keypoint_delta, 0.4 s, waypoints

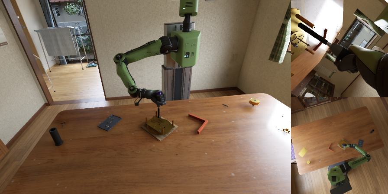R 86 501 770, 54 6 -84, 84 5 54, 0, tips 34 65 102, 20 37 68, 5 36 68, -9 33 62. Base. Camera 1440, -3 51 86, 100 6 0

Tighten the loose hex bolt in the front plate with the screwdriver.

R495488498514497509513496511t498506497i501508487m501507491r499510492 B500500500
